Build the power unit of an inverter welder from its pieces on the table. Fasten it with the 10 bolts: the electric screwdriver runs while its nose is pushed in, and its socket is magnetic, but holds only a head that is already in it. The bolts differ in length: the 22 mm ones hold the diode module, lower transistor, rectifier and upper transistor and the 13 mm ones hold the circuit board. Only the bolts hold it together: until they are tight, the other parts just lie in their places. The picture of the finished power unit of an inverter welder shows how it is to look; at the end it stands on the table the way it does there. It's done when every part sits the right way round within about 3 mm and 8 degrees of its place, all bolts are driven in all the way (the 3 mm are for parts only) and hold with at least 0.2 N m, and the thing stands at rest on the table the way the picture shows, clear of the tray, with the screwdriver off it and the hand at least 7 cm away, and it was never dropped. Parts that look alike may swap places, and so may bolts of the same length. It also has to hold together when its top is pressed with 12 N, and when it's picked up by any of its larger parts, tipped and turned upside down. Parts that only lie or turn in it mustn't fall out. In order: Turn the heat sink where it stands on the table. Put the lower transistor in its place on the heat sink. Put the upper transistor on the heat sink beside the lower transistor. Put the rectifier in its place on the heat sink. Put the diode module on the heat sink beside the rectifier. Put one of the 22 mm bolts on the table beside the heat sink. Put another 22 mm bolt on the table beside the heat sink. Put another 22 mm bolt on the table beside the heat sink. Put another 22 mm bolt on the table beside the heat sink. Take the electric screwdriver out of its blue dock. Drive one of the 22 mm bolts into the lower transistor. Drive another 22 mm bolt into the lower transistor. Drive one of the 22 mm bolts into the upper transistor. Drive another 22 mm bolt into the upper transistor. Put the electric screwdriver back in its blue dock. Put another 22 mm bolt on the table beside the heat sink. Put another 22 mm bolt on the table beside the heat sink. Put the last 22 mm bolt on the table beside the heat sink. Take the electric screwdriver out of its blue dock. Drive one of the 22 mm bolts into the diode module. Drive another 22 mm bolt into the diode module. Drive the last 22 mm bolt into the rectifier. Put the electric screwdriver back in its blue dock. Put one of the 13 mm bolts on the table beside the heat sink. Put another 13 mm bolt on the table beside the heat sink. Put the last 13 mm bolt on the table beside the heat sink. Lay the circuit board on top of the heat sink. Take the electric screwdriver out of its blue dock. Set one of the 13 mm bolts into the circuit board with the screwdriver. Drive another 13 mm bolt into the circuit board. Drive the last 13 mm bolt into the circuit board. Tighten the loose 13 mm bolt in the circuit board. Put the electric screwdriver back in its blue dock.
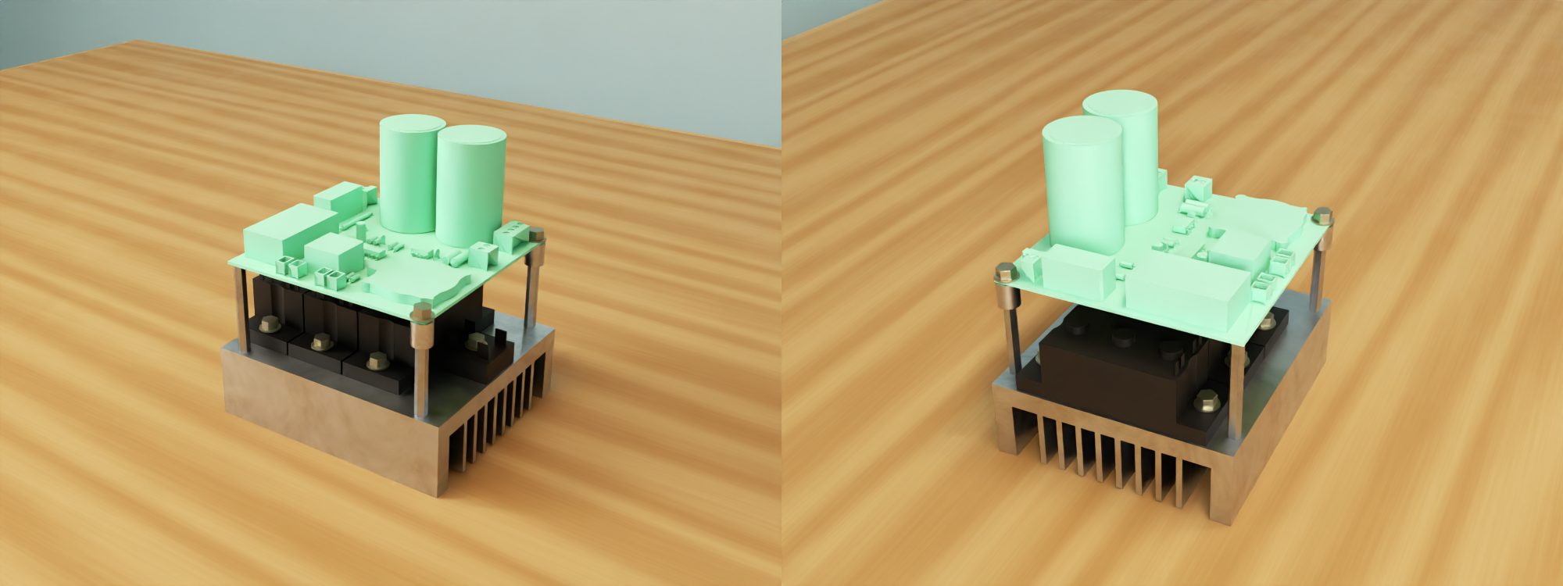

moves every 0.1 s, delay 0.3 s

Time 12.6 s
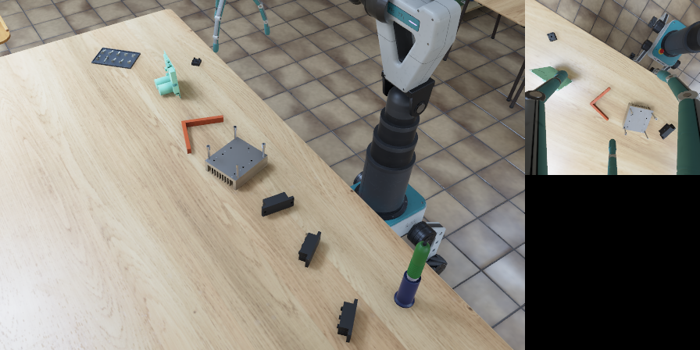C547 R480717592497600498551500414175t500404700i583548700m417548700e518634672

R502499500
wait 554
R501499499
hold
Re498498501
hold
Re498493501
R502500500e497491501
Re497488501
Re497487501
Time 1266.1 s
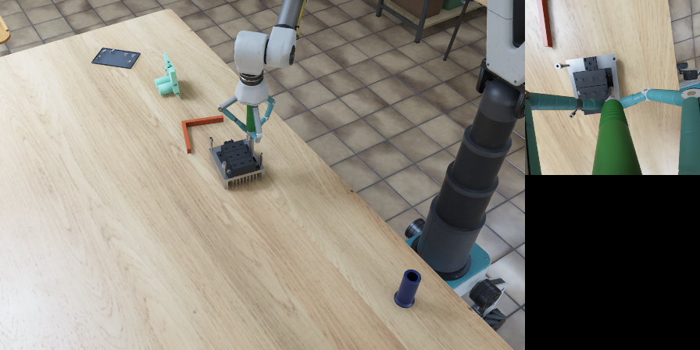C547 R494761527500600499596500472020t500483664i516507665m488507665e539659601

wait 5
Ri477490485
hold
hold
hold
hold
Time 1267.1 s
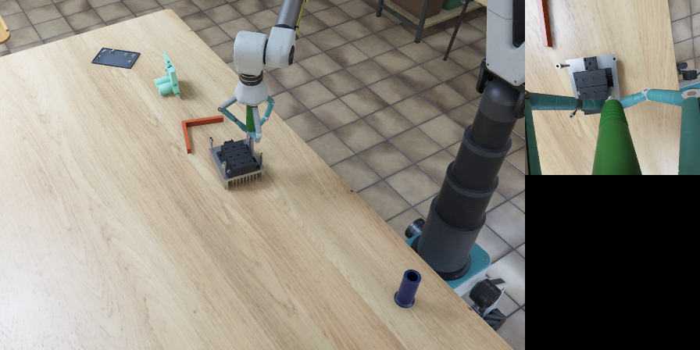C547 R494761527500600499596500472020t500483664i516507664m487507665e539659600

hold
hold
Rm515488489
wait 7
Ri477490485
hold
hold
hold
hold
hold
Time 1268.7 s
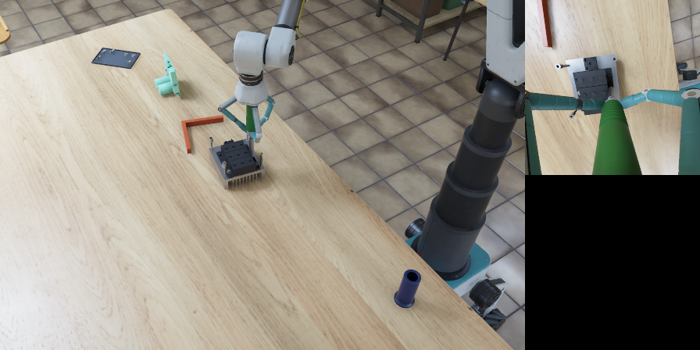C547 R494761527500600499596500472020t500483664i516508664m487507665e539659600

hold
hold
Rt500517490i476490485
hold
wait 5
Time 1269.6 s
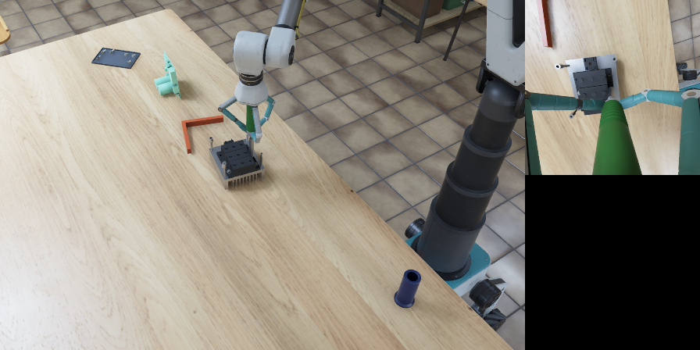C547 R494761527500600499596500472020t500483664i515508664m487507665e539659600

hold
hold
hold
hold
hold
hold
hold
hold
hold
hold
hold
Rm516489488
Ri476489485
hold
hold
Ri477489485
hold
hold
Rt500517491
hold
hold
hold
hold
hold
hold
hold
Rt500516491
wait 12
Rm516490488
Ri477489486
hold
hold
hold
hold
hold
hold
hold
Rt500516492
hold
hold
Rm517490487
hold
hold
R502499499
R502498499
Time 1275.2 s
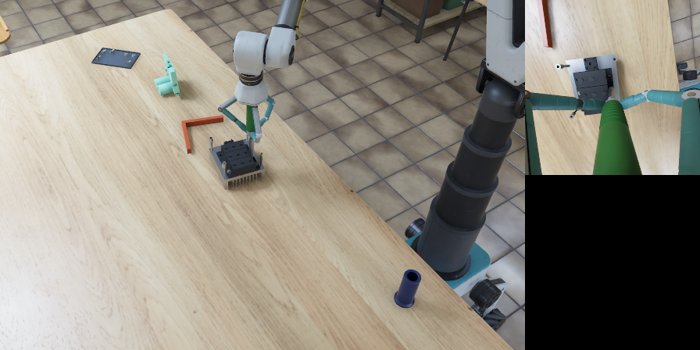C547 R494761527500600499596500472020t500483664i515508665m487507665e539659600

R502495499
R502491499
R502484499i476488485
R502475499
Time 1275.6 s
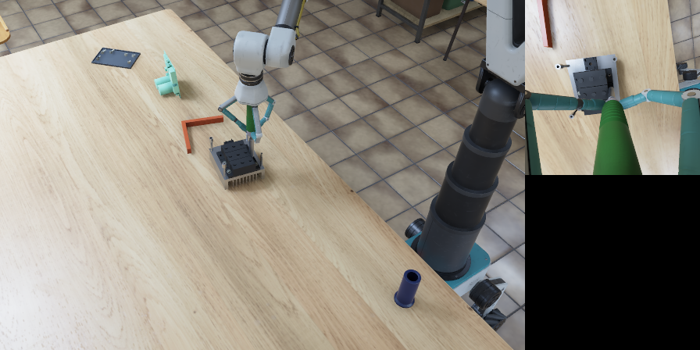C547 R494761527500600499596500472020t500483664i515508665m487507665e539659600

R504469498i477488485
R508467493i478488486
R513468487t500515492
R521471478i478488485
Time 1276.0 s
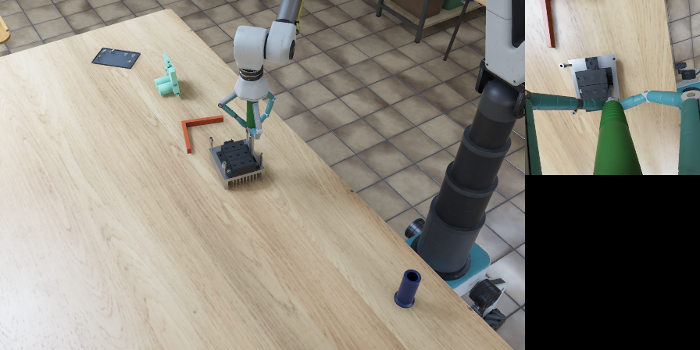C547 R494756526500600499596500472020t500483665i514509665m486507665e539658601

R528477470m518491487
R535485460i478487485
R540491454
R543494450e488509470
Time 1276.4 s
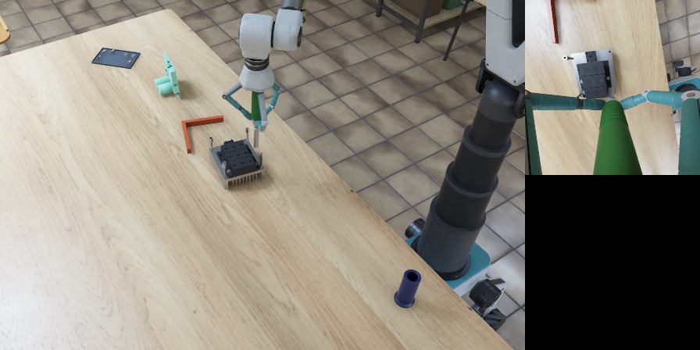C547 R499746522500600499596500471020t500483665i514509665m486507665e539655602

R545496449
R546497450
R547498450500500499500
R546499450
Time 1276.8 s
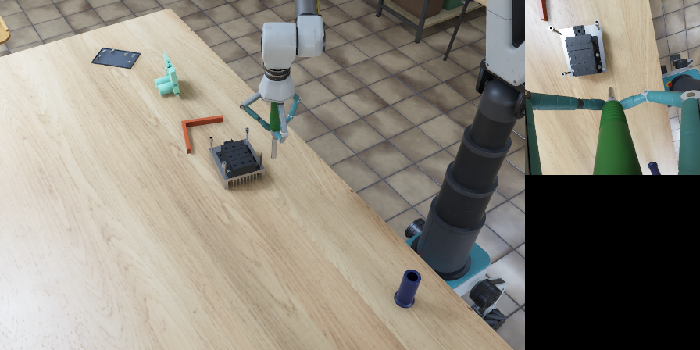C547 R511744506500600499596500472020t500483665i514509665m486507665e536658594

R545498449
R545498448
R546497448e496511450
R546497449
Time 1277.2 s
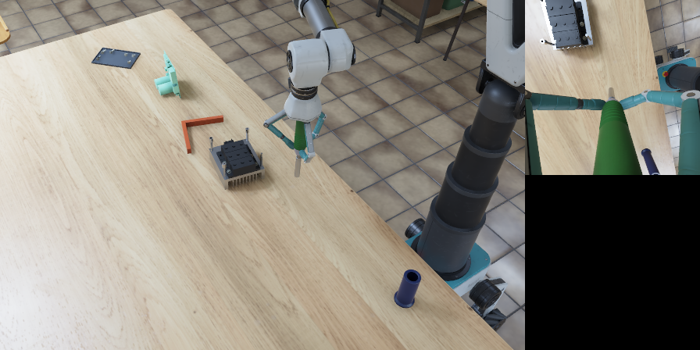C547 R526744489500600499596499472020t500483665i514509665m486507665e532663580

R546497449
R546497450
R546497450
R546497450m518492486
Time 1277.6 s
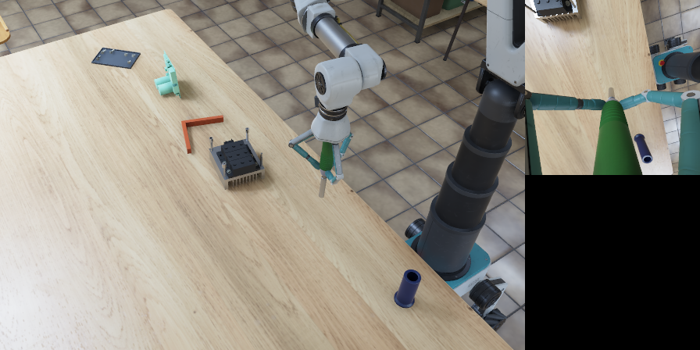C547 R541743472500600499596499472020t500483665i514509665m486507665e530667563

R546497449
R545497449i479487486
R545498449
R545498449
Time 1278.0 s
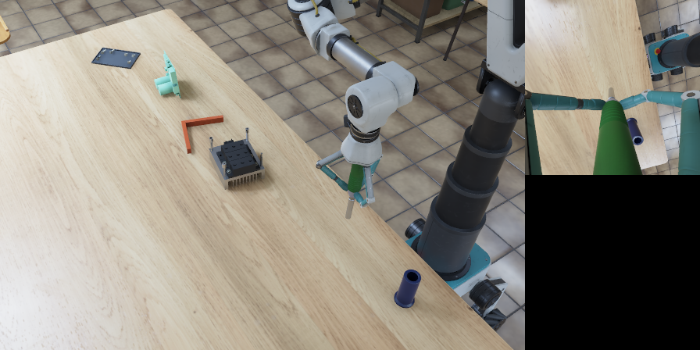C547 R555743455501600499596499472020t500483665i514509665m486508665e532671544

R545498450
R543497451499500500500
R541497455t500514492
R536497461
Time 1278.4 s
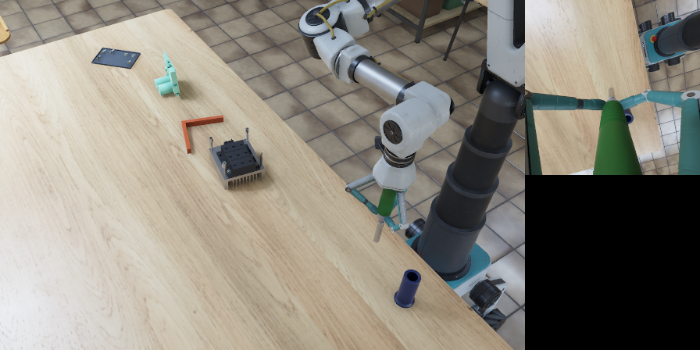C547 R570743437501600500596499472020t500483665i514509665m486508665e538674524

R529498469i478487485
R521498478m518492486
R514498486
Ri479487486
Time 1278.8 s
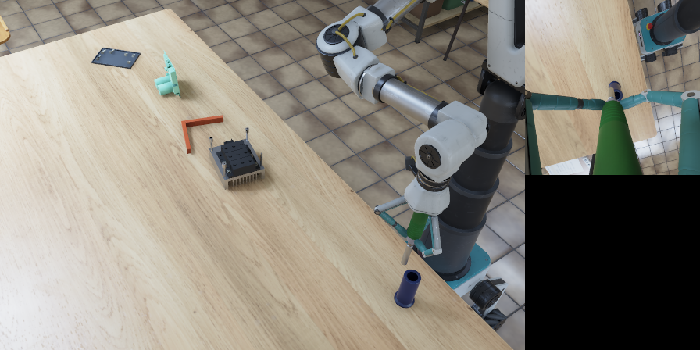C547 R582743422501600499596499472020t500483665i514509665m486508665e546674507

hold
hold
hold
hold
